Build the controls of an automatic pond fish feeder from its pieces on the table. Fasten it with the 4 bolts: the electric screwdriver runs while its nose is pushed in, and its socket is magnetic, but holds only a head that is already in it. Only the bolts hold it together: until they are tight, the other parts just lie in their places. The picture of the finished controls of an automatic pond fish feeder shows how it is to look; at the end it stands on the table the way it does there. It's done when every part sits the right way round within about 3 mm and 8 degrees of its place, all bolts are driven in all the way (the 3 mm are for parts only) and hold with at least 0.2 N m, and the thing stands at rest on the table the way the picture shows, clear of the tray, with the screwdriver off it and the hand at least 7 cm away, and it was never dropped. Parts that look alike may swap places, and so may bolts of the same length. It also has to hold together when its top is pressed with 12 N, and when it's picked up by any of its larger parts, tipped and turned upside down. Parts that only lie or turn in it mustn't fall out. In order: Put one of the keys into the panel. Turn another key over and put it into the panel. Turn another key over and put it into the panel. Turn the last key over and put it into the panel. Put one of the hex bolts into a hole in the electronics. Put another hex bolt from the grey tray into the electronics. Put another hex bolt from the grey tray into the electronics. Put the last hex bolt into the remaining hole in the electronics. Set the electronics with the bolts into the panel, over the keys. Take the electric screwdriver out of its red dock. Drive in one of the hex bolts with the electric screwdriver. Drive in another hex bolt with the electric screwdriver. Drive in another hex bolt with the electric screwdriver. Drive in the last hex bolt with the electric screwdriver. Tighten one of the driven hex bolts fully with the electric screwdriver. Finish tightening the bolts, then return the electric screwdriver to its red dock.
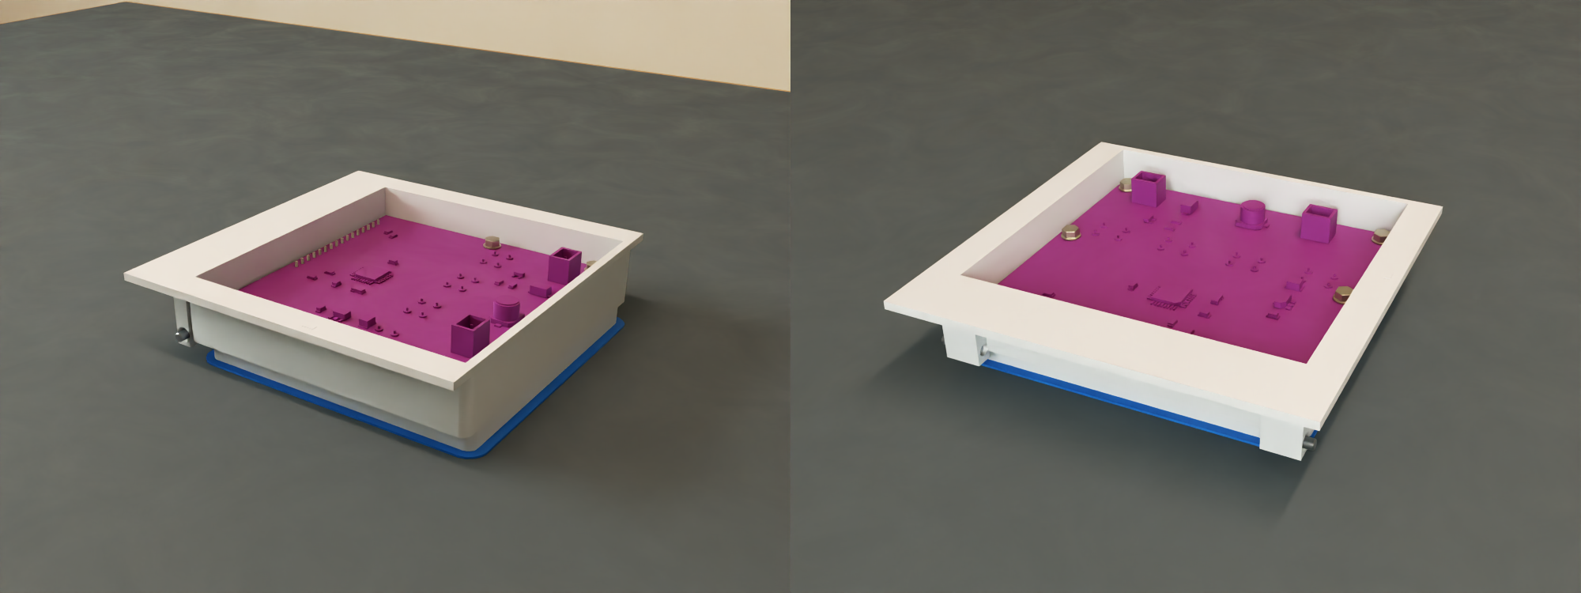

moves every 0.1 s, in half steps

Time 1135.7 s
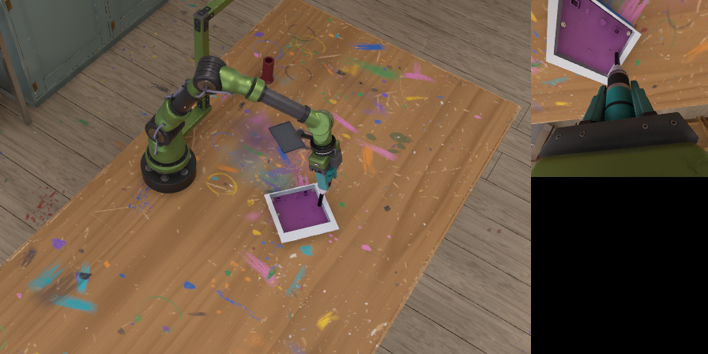C554 R566875520521597487552500585040e482791537

R498510498
hold
R498506498
hold
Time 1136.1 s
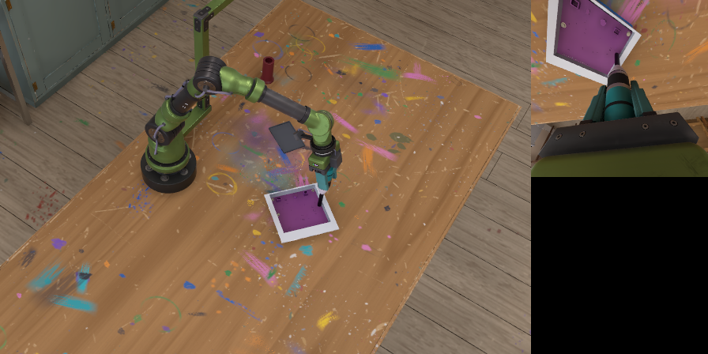C554 R566875520521597487552500585039e482791537

hold
R500506498500500500500
hold
hold
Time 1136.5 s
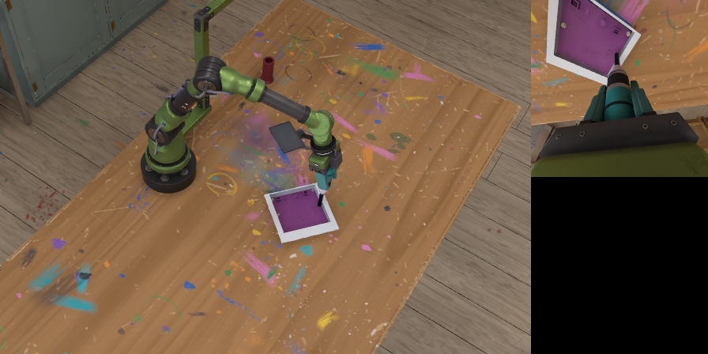C554 R566875520521597487553500585039e483791537

hold
R500502500
R500496500
R498496500
